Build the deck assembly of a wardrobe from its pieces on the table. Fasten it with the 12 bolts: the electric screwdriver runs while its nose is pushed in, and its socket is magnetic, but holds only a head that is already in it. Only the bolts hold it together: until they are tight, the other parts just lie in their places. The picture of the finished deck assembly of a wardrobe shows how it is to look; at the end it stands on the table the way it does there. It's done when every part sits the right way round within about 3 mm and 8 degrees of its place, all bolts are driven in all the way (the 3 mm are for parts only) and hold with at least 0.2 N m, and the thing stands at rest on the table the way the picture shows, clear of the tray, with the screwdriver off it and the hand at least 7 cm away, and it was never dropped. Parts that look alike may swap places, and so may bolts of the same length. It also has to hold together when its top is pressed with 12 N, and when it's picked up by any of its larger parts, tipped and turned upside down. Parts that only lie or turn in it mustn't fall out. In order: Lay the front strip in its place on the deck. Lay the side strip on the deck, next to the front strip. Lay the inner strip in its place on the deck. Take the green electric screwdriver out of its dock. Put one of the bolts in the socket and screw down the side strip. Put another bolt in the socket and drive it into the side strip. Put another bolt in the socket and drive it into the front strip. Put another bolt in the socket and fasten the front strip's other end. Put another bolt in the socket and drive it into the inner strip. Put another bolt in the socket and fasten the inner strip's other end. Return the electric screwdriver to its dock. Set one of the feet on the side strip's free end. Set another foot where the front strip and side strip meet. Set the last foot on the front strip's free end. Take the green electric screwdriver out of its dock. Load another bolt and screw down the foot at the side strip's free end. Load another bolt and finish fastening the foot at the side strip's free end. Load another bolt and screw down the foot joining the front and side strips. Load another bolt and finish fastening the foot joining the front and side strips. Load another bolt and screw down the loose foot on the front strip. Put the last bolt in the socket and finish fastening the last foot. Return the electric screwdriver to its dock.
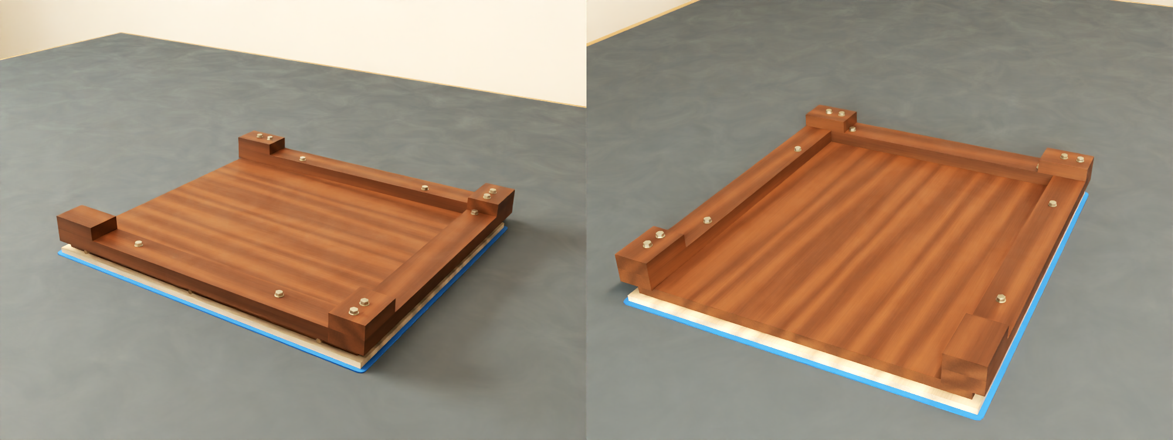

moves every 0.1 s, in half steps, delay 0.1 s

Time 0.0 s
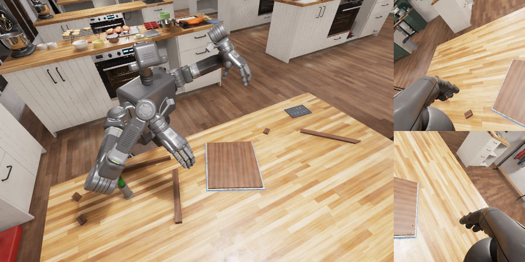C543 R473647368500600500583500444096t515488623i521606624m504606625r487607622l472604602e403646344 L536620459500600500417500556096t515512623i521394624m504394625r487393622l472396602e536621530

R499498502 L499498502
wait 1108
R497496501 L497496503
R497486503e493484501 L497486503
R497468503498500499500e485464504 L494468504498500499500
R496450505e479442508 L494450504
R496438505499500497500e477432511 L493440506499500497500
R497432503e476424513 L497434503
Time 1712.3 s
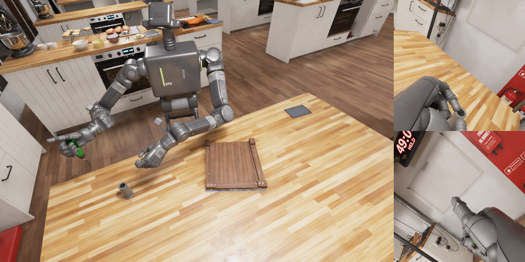C543 R366635365519501402402498481000t565595580i522541570m505540570r489538570l472544574e343667476 L423665380414549516517497598004t518467606i518439608m506457574r490459566l478461559e522666449

R584510470502486501500 L532556506497502497500
R598510464502484501500 L537564506497502497500
R601512463500484500500 L534560507497502497500
R603510462500482500500 L525544507
R601512463500482500500 L515526505
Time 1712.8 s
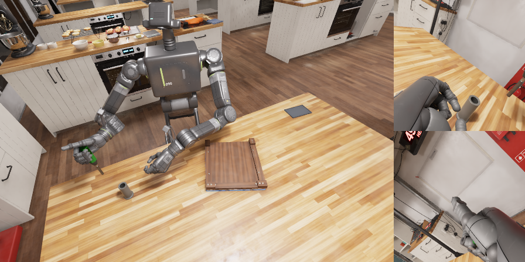C543 R385638357529502404404498470000t565596580i522541570m505540570r489538570l472544574e352672466 L430678381416552516518499598004t518467606i518439608m506457574r490459566l478461559e527670454

R595512465500484500500 L507510503
R581514471501486503500
R562510480501488503500
R537506491
R517500497
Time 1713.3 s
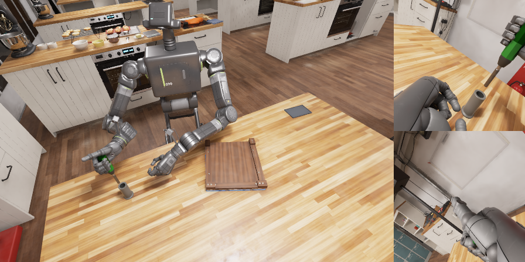C543 R406642349541501409409497459000t565596580i522541570m505540570r489538570l472544574e364676457 L432682381416552516519499598004t518467606i518439608m506457574r490459566l478461559e528672455

hold
hold
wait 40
R500498504
R500504509
R500510515
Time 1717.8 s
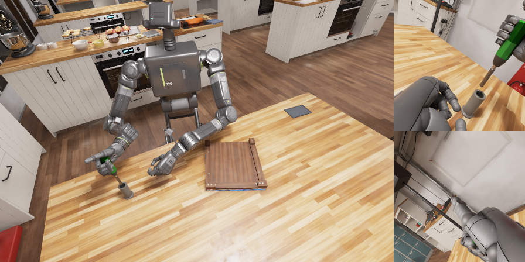C543 R408643348542502409409497458000t565596580i522541570m505540570r489538570l472544574e366677456 L432682381416552517519499598004t518467606i518439608m506457574r490459566l478461559e528672455

R499520517499500502500
R498526514
R499532511501500503500
R501530507
R503534503
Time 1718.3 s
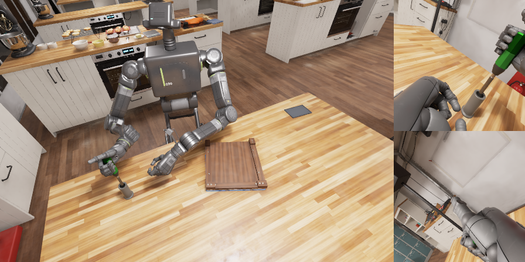C543 R407648351542501409409496458000t565596580i522541570m505540570r489538570l472544574e365679460 L432682381416552517519499598004t518467606i518439608m506457574r490459566l478461559e528672455

R501538503
R501544503
R501548503
R501552503
R504548502
